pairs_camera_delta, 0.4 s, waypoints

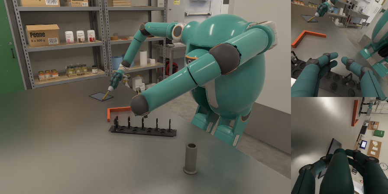R -222 -74 1425, -32 72 -62, 7 -63 -77, 26, tips 0 -23 145, 12 21 146, -12 21 145. L 2 56 952, 8 12 99, 97 -25 -5, 8, tips 0 13 146, 12 -12 147, -12 -12 147. Base. Camera 1259, -2 -93 -36

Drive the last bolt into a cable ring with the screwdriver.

R: position x=-1 y=-3 z=-2 rotation rx=-10.7 ry=+25.1 rz=-23.1 grip=-15 thumb thumb_x=+0 thumb_y=+28 thumb_z=-13 index index_x=+0 index_y=-20 index_z=-7 middle middle_x=+0 middle_y=-20 middle_z=-7 | L: position x=+0 y=+0 z=+0 grip=+1 thumb thumb_x=+0 thumb_y=+0 thumb_z=+0 index index_x=+0 index_y=+0 index_z=+0 middle middle_x=+0 middle_y=+0 middle_z=+1 | base forward=+0 left=+0 turn_left=+0.0
